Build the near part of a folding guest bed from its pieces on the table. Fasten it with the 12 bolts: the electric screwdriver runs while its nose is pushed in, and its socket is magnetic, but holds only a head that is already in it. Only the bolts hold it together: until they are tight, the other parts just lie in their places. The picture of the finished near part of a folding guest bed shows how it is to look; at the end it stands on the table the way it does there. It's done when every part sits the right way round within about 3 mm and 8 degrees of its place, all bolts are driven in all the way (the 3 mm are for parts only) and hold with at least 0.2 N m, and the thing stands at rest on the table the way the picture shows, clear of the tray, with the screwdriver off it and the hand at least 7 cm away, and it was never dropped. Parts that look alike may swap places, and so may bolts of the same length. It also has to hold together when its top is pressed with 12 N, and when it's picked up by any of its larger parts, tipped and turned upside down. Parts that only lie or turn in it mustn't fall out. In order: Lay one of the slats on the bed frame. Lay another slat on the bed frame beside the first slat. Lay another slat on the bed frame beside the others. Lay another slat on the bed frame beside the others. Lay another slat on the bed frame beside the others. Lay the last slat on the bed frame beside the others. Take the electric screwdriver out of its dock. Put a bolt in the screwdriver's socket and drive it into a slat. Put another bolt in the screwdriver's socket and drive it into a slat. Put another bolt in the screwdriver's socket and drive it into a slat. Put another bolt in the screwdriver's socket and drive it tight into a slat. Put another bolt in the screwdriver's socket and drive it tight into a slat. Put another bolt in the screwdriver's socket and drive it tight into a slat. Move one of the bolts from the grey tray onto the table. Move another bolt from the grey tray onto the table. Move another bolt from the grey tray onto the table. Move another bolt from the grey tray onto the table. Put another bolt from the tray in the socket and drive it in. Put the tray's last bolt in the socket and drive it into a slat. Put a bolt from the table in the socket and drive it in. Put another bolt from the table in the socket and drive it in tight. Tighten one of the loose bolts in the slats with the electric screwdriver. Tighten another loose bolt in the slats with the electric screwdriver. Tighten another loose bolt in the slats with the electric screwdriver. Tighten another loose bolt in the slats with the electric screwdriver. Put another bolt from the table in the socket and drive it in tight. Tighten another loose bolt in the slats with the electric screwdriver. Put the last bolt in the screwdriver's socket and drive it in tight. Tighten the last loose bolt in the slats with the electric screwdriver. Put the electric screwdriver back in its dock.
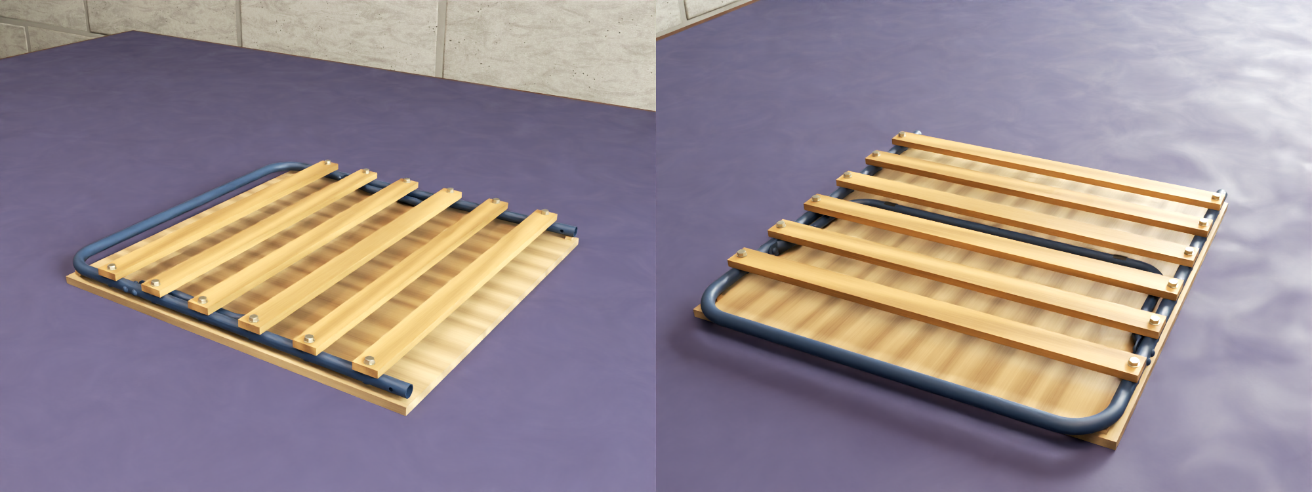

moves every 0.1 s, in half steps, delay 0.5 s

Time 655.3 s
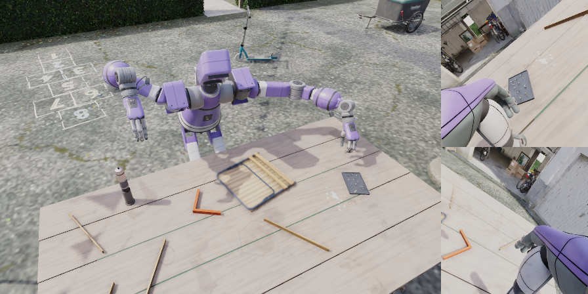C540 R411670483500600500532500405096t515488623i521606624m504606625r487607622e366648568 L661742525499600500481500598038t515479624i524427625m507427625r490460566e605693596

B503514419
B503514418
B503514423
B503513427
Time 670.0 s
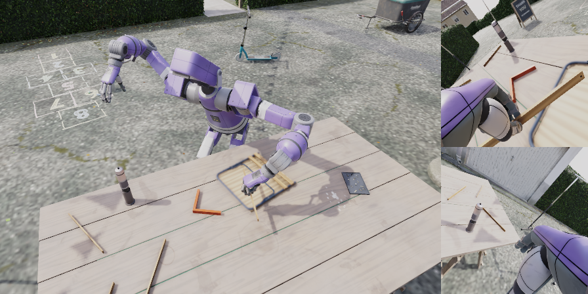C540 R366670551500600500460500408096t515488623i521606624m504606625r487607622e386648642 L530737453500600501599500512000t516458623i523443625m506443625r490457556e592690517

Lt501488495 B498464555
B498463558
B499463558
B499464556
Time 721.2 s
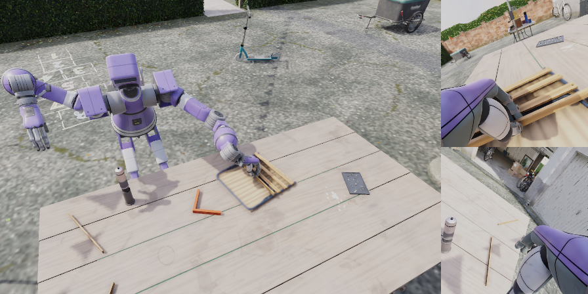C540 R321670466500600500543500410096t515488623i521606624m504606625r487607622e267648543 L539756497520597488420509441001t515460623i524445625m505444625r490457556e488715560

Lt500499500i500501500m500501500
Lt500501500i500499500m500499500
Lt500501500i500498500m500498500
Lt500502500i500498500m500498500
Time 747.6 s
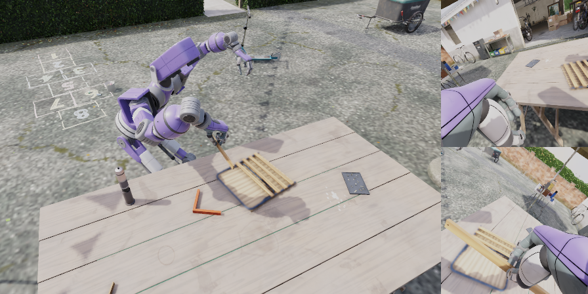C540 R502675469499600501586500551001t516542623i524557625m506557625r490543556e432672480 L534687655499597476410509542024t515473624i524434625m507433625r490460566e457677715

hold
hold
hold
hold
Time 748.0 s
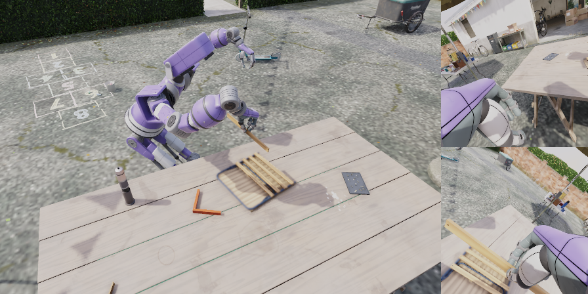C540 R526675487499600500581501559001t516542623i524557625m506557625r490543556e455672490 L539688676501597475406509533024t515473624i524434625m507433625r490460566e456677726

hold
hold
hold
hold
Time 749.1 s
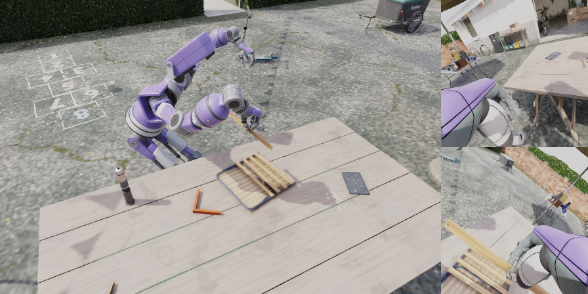C540 R526675488499600501580500559001t516542623i524557625m506557625r490543556e456672490 L538687676501597475406509533024t515473624i524434625m507433625r490460566e456677727

R499598498
R499600498
R500600500e464542486
R500602500
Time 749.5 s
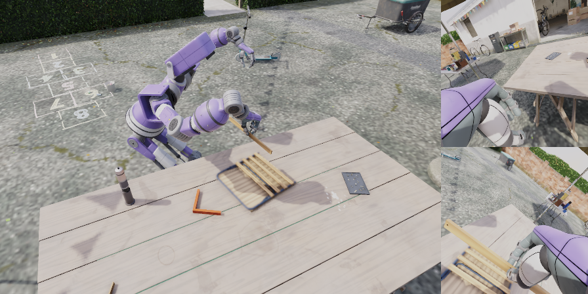C540 R526685487499600499580501559000t516542623i524557625m506557625r490543556e452679487 L538687676501597475406509533024t515473624i524434625m507433625r490460566e456677727

R500604500
R500602500
R500600500
R497600499
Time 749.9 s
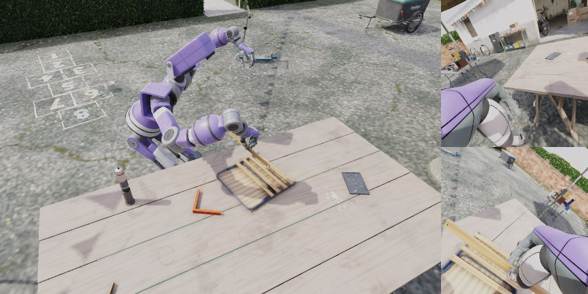C540 R526706487499600499580501560000t516542623i524557625m506557625r490543556e445690484 L538687676501597475406509533024t515473624i524434625m507433625r490460566e456677727

R497596499e482526500
R500590500
R502576499
R500556500
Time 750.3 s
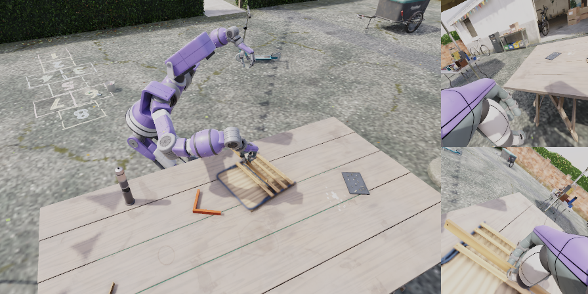C540 R526728487499600499580501560000t516542623i524557625m506557625r490543556e439698483 L538687676501597475406509533024t515473624i524434625m507433625r490460566e456677727

R500530500
R500508500
hold
hold
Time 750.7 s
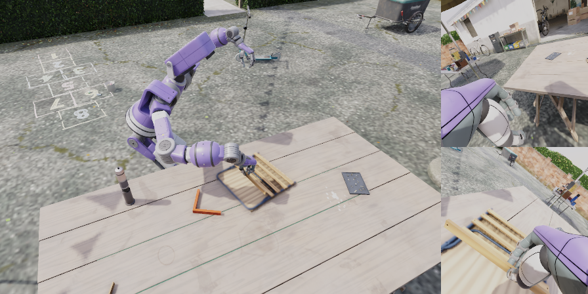C540 R526746487499600500580501560000t516542623i524557625m506557625r490543556e437704483 L538687676501597475406509533024t515473624i524434625m507433625r490460566e456676727

hold
Rt501512495
hold
hold
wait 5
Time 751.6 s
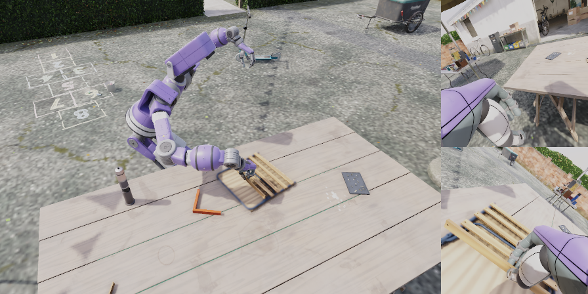C540 R526750487499600499580501560000t516542623i524557625m507557625r490543556e437705483 L538687676501597475406509533024t515473624i524434625m507433625r490460566e456676727

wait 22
Rm500494497
hold
hold
hold
R499502498502500499500
R499506498503498496500
R498510496504498494500
R498510496504498494500t502512495
R498510496505498496500
R499510498505498496500
R497512499504498494500
R496512497504498494500
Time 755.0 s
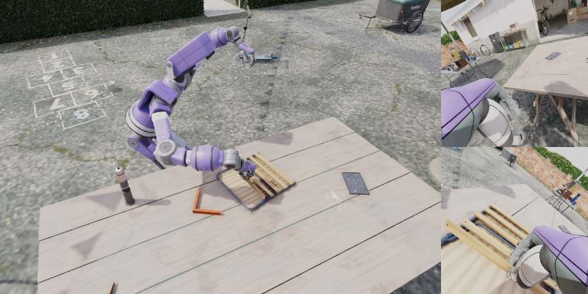C540 R526751487501600501580499560000t516542623i524557625m507557625r490543556e436706483 L538687676501597475406509533024t515473624i524434625m507433625r490460566e456676727

R498510496503498496500
R499508498504498498500i498493498
R500506500
R500506500
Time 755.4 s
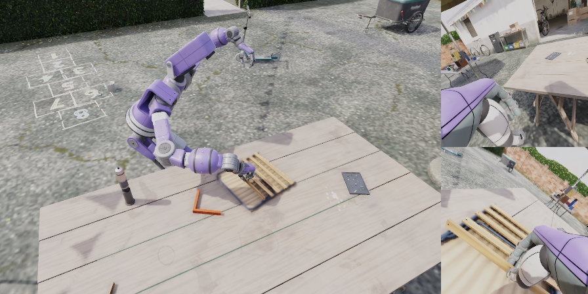C540 R526753486505600504579494561000t517542623i524558625m507557624r490543556e435707483 L538687676501597475406509533024t515473624i524434625m507433625r490460566e456676727

R500506500
R500508500t501511496m499495498
R500508500
R500506500
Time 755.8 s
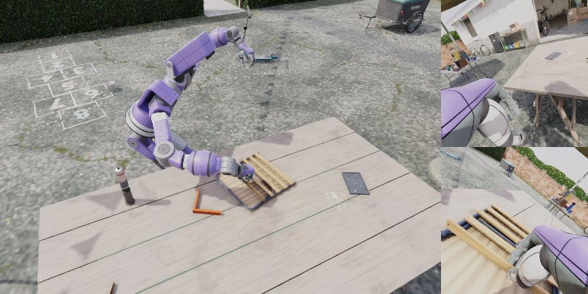C540 R526755486508600506578490562000t517542623i523558625m507557624r490543556e434708484 L538687676501597475406509533024t515473624i524434625m507433625r490460566e456676727

R500500500
hold
Rt501512495
hold
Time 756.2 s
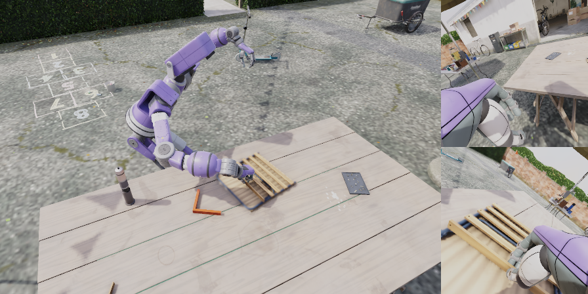C540 R526757486508599507578490562000t517542623i523558625m506557624r490543556e434709484 L538687676501597475406509533024t515473624i524434625m507433625r490460566e456676727

Rt500512495
hold
hold
hold
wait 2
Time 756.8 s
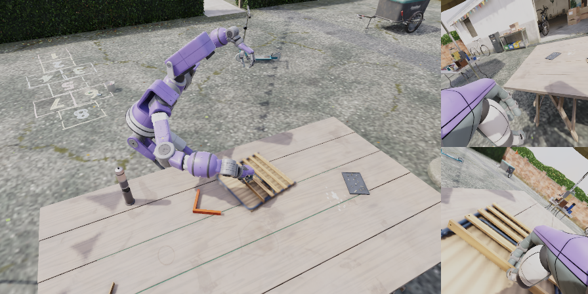C540 R526756486508600507578490562000t516542623i523558625m506557625r490543556e434709484 L538687676501597475406509533024t515473624i524434625m507433625r490460566e456676727

hold
hold
hold
hold
hold
hold
hold
hold
Rt500511496
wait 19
Rm500495498
R500498500
R500494500
R498494501499496498500
R497498504499492498500i499493497
R497502504500494500500
hold
R500502500
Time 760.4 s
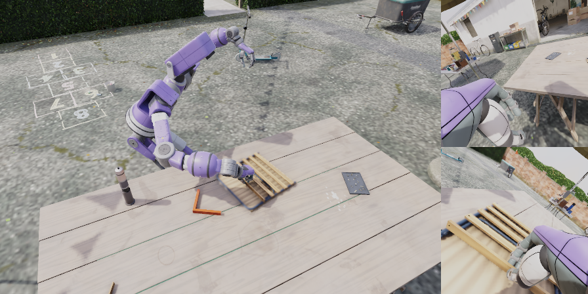C540 R526756486508600506578490562000t516542623i523557625m506557625r490543556e434709484 L538687676501597475406509533024t515473624i524434625m507433625r490460566e456676727

R500504500t500509496i499495498m500496498
R500502500t500504498i500498499m500498499
Rt500499500i500501500m500501500
Rt500499500i500501500
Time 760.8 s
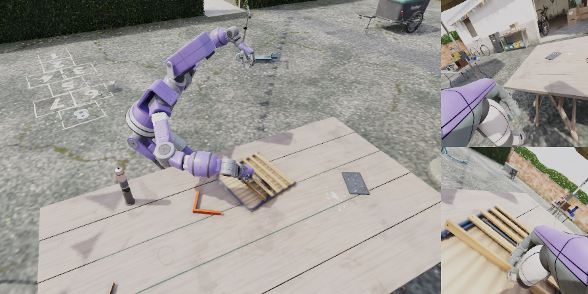C540 R525756487508599506575490565000t516542623i523557625m506557625r490543556e434709484 L538687676501597475406509533024t515473624i524434625m507433625r490460566e456676727

Rt500498500i500502500m500502500
Rt500498500i500502500m500502500
Rt500496500i500504500m500504500
Rt500494500i500503500r500499503
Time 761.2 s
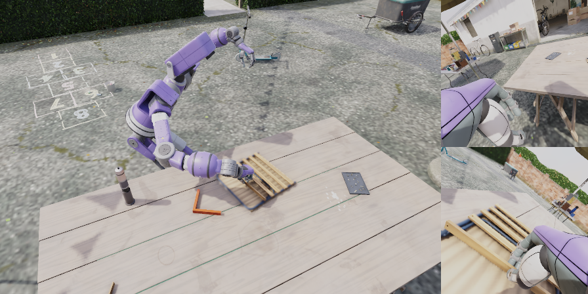C540 R525756487508599507575490565003t516541623i523558625m507558625r490543556e435709484 L538687676501597475406509533024t515473624i524434625m507433625r490460566e456676727

Rt500494501r500498506
Rt500495501i501501500m500501500r500497507
Rr500499506
R503496501r500500504
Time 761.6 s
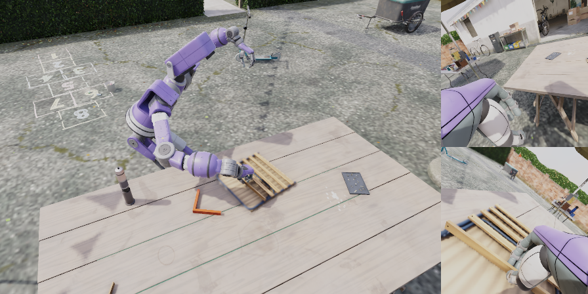C540 R525756487508599506575490565008t516538623i523561625m507560625r490543556e435709484 L538687676501597475406509533024t515473624i524434625m507433625r490460566e456676727

R503492501r500500503
R505492502
R506494504
R507498506
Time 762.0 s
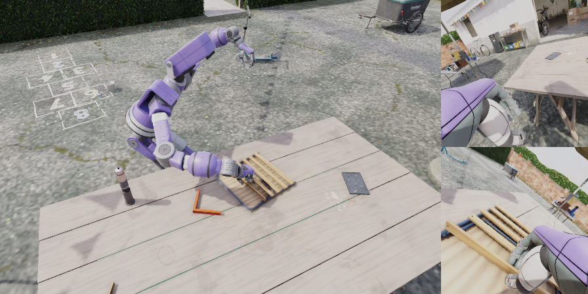C540 R525756487508599506575490565017t515531624i523563625m507563625r490540563e435709484 L538687676501597475406509533024t515473624i524434625m507433625r490460566e456676727

R507498506
R507500506
R507500506
R507500506
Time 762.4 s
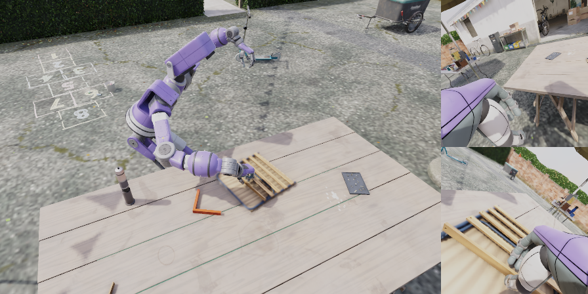C540 R526755487508599507575490565017t515531624i524563625m507563625r490540566e435709484 L538687676501597475406509533024t515473624i524434625m507433625r490460566e456676727

R507500506
R504500505
R504496503t500496500i500503500m500503500
R504484503m500504500
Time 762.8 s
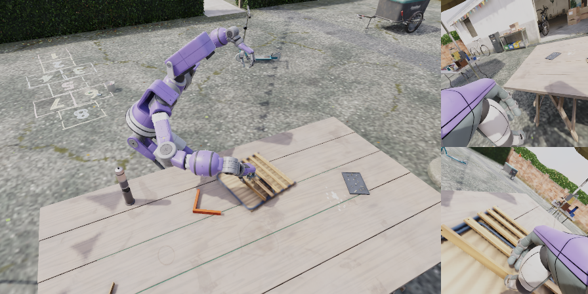C540 R528755488508599506575490565017t515531624i524563625m507563625r490540566e437709484 L538687676501597475406509533024t515473624i524434625m507433625r490460566e456676727

R503472501
R500476500
R500490500
hold
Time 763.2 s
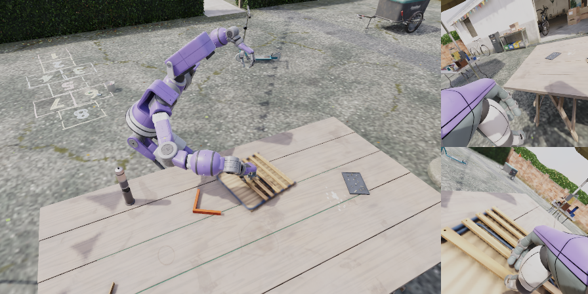C540 R529754489508599507575490565019t515530624i524564625m507563625r490540566e438709485 L538687676501597475406509533024t515473624i524434625m507433625r490460566e456676727

hold
hold
hold
hold
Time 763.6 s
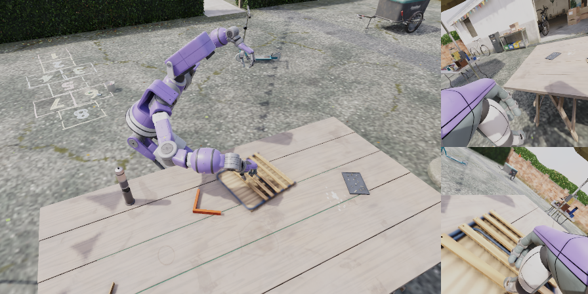C540 R529750489508599506575490565024t515527624i524566625m507567625r490540566e438708484 L538687676501597475406509533024t515473624i524434625m507433625r490460566e456676727

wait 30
R499494498
R499474494
R498452486497502499500
R495434476495506498500
R493424466495508498500t500499500i500501500m500501500
R491420453492512497500
R489424443489514496500t500498500i500502500m500502500
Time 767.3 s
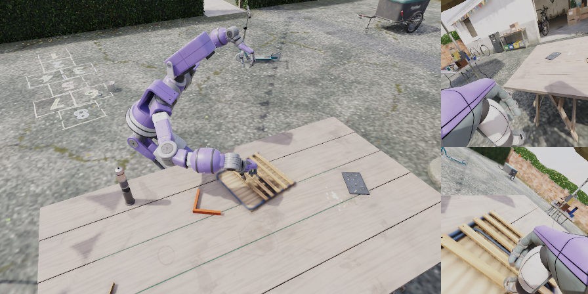C540 R529748489508599506575490565024t515527624i524566625m507567625r490540566e438707484 L538687676501597475406509533024t515473624i524434625m507433625r490460566e456676727

R488428437489514496500
R488434433488516497500t500498500i500502500m500502500e495464494
R488438428487516495500
R487440426487518495500t500498500i500502500m500502500
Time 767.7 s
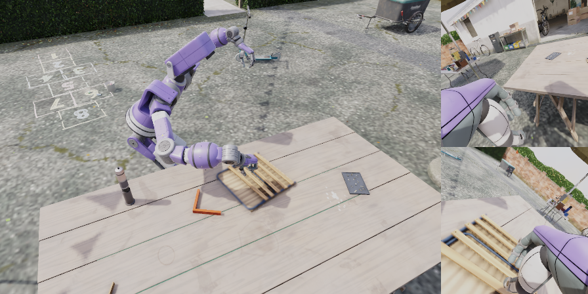C540 R528733481510600501579491561026t515527624i524567625m507567625r490540566e437701482 L538687676501597475406509533024t515473624i524434625m507433625r490460566e456676727

R486442425485518496500
R485442423486518498500t500498500i500502500
R484446424486518498500m500501500
R485448423484518499500t500498500i500502500m500502500
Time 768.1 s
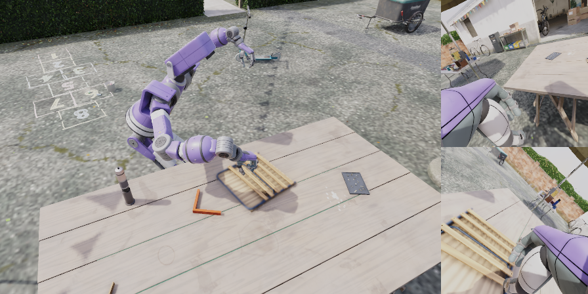C540 R525719467512599492585494552030t515525624i524569625m507570625r490540566e435694481 L538687676501597475406509533024t515473624i524434625m507433625r490460566e456676727

R486450420484518499500
R488450419484518499500t500498500i500502500
R490454423484518499500
R492456426484518499500
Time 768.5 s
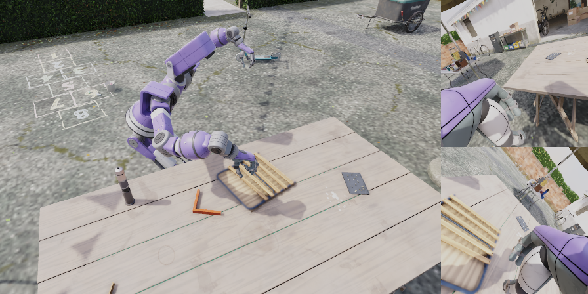C540 R522707450513597480591496541033t515523624i524571625m507571625r490540566e437689481 L538687676501597475406509533024t515473624i524434625m507433625r490460566e456676727

R491462435484516499500
R494472450487512502500
R498484472
R501494493
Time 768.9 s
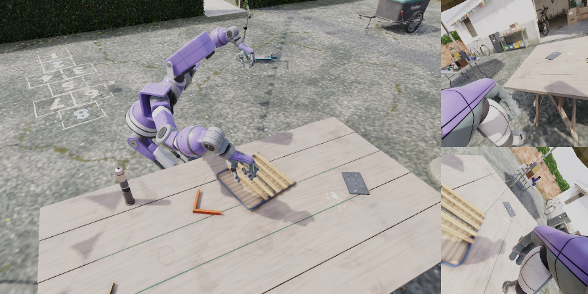C540 R519696433510595469596499529037t515521624i524573625m507573625r490540566e444681483 L538687676501597476406509533024t515473624i524434625m507433625r490460566e456676727

hold
hold
hold
B499498499
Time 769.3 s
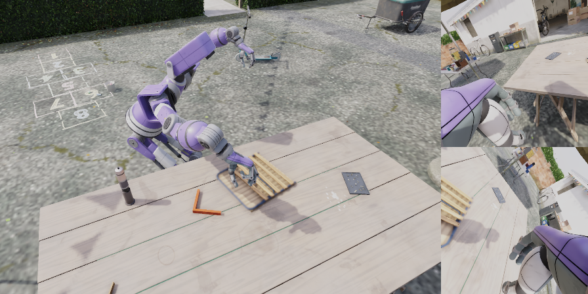C540 R517690422507592462598501521038t515521624i524573625m507573625r490540566e450671488 L538687676501597476406509533024t515473624i524434625m507433625r490460566e456676727

B497494497
B494487495
B491481492
B488476490
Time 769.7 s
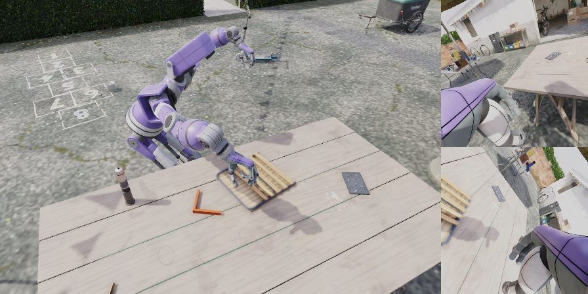C540 R517690422507592461598502521038t515521624i524573625m507573625r490540566e450671488 L538687676501597475406509533024t515473624i524434625m507433625r490460566e456676727

B486472488
R500500500499500498500 B484468486
B483466485
B482464484
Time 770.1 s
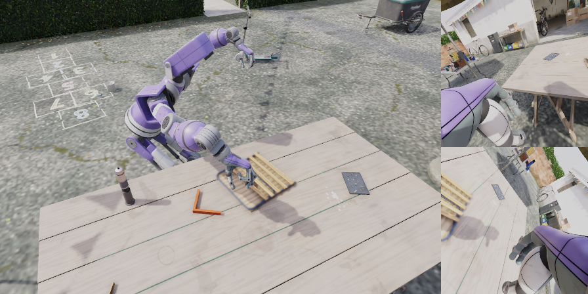C540 R511690417506592461598502519038t515521624i524573625m507573625r490540566e445671483 L536688670501597475406509534024t515473624i524434625m507433625r490460566e454676722

B482463484
B482464485
R500500500 B483466486
B485469487
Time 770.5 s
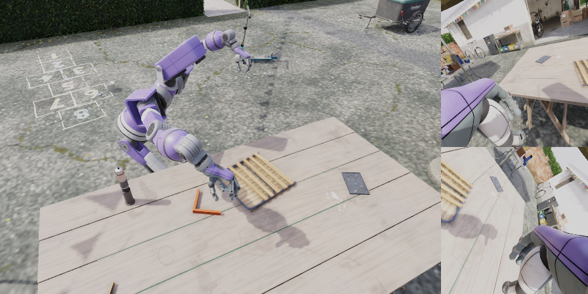C540 R494690402505592460599501515038t515521624i524573625m507573625r490540566e430672470 L529688654500597475408509538024t515473624i524434625m507433625r490460566e449676709

B487474488
B489478490
B491483492
B494488495
